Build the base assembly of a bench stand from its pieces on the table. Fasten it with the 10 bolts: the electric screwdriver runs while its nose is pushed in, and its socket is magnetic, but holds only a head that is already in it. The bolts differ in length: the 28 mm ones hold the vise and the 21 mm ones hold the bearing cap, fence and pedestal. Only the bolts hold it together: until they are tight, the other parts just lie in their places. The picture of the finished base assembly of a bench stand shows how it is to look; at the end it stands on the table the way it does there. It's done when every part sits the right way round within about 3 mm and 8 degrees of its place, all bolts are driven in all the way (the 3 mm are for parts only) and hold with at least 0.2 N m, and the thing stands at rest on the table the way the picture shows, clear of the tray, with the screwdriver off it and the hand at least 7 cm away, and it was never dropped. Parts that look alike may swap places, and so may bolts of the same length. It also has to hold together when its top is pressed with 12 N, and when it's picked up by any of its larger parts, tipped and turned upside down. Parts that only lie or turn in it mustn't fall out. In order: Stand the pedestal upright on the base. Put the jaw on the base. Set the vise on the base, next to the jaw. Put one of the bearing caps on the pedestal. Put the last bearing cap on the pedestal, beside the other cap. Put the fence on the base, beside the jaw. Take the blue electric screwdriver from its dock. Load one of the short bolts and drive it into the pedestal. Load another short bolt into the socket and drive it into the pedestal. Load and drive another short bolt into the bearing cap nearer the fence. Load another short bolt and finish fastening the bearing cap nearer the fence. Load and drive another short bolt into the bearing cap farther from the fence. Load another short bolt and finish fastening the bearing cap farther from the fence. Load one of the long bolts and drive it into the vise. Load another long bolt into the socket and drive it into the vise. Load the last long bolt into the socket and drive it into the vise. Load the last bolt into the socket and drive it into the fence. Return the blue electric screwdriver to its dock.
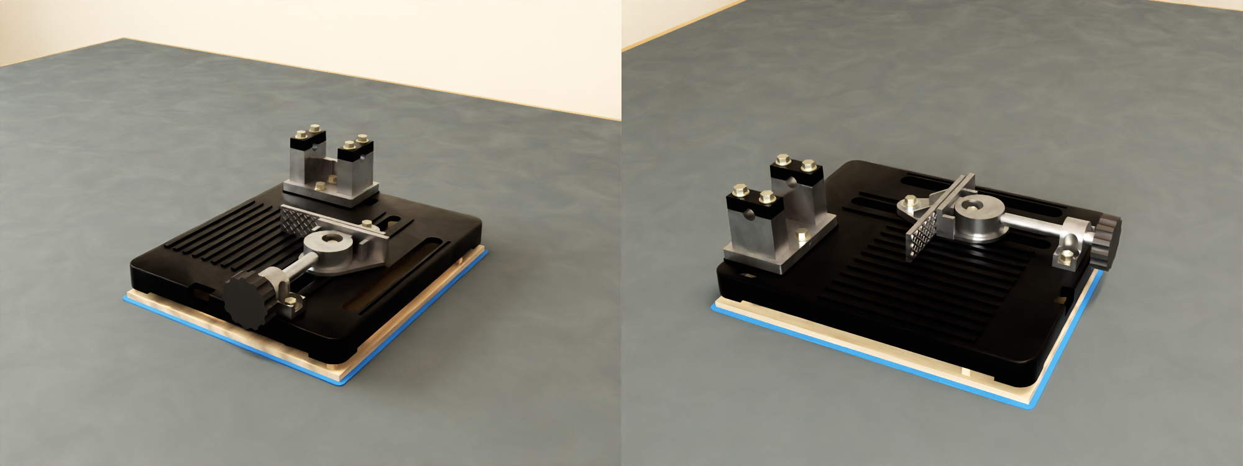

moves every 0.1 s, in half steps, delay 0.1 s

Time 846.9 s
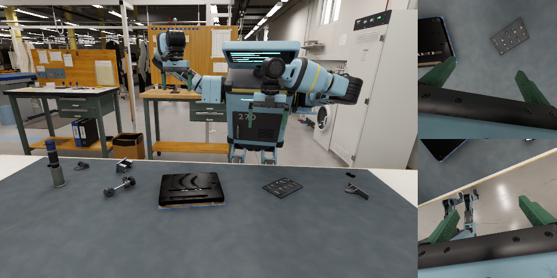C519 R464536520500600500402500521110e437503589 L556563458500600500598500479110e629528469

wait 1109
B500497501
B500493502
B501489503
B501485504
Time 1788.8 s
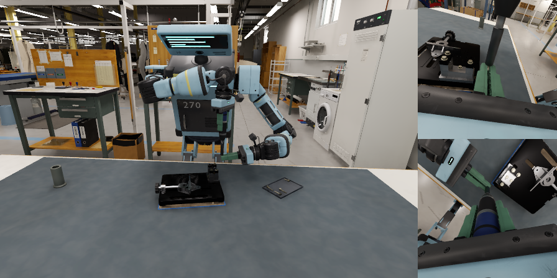C519 R516571481500600500444500417032e441533493 L515604481401515497498502600003e606596550

hold
hold
hold
R501496502 L511496501
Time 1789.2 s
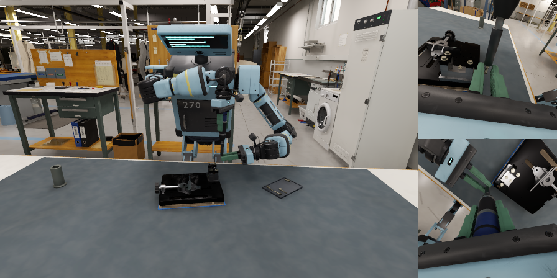C519 R516571481500600500444500417032e441533493 L515603481401516497498502600013e606596550

R501490502e498484501 L528494502
R494480496e492468501 L544486494492502488500
R486472490e484456501 L553472483482506470500
R470470478e470454499 L560474472475510455500
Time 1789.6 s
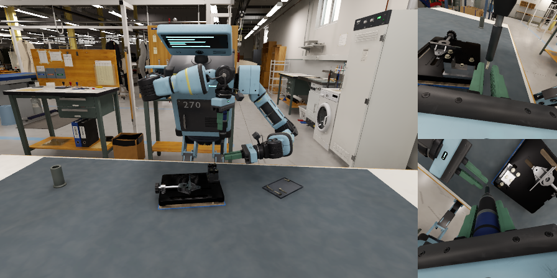C519 R516570481500600500444500417032e441530493 L521602481402518497498504600013e609593551

R451474465 L566492464473512448500
R445492461 L571506460472516446500
R451510465e458504499 L578508454472518446500
R467528477 L580520455474522445500
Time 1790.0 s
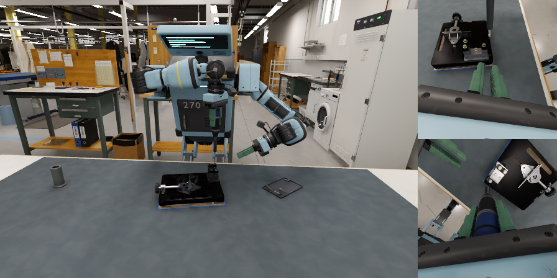C519 R507565475500600500444500417032e433524493 L535599474414552499512522597013e619580541

R486530490 L583524457476524445500
R497522499 L583530459480526443500
L583530457482528445500
R501498502 L581534459485530446500
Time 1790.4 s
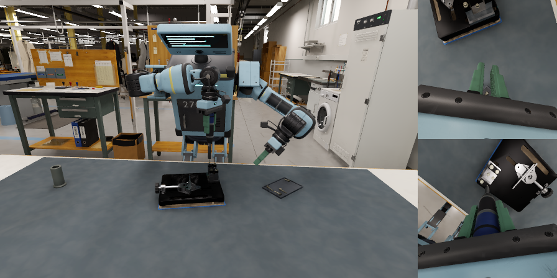C519 R502571471500600500444500417032e429527492 L552604464442582499539528588013e620571532

L580538460487530445500
L576546461491530446500
L567554466494530449500
L549552476496524461500
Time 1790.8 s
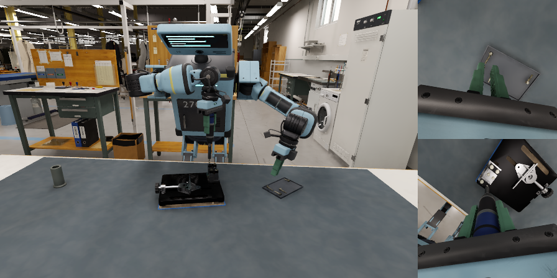C519 R502571472500600500444500417032e429527492 L570612455478598500566515574013e616567523

L531540486498516473500
L517524493500508485500
hold
L500502500
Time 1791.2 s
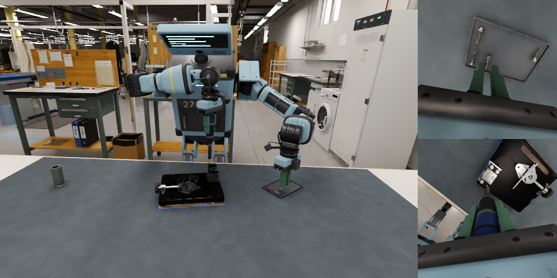C519 R502571472500600500444500417032e429527492 L578620451500600500577500564013e613568520

hold
hold
hold
hold
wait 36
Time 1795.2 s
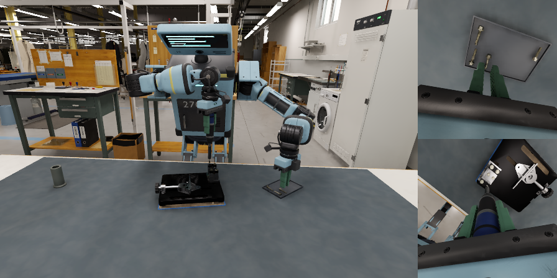C519 R502571472500600500444500417032e429527492 L578621451500600500577500564013e613568520

hold
hold
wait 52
R500502500
R499504498
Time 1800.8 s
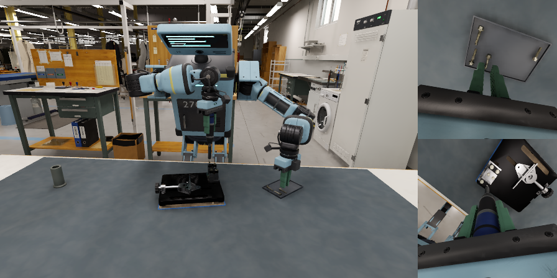C519 R502571472500600500444500417032e429527492 L578621451500600500577500564013e613568520

R499506498
R502504499
R502504499
R500502500
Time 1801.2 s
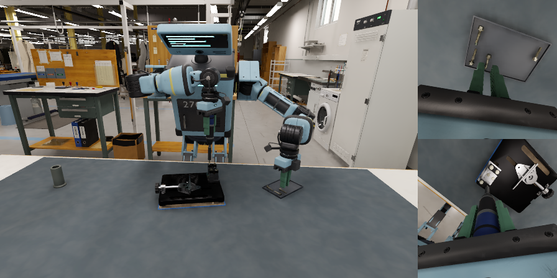C519 R502572471500600500444500417032e429528492 L578621451500600500577500564013e613568520

R500504500
R500506500
R500506500
R500506500
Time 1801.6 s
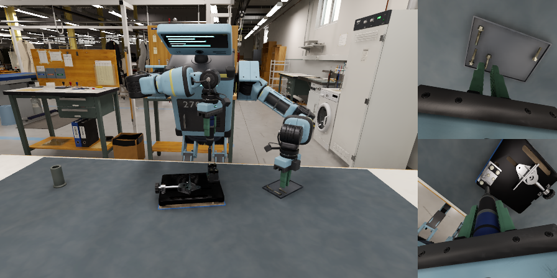C519 R503574471500600500444500417032e429529492 L578621451500600500577500564013e613568520

R500508500
R500508500
R500506500
hold
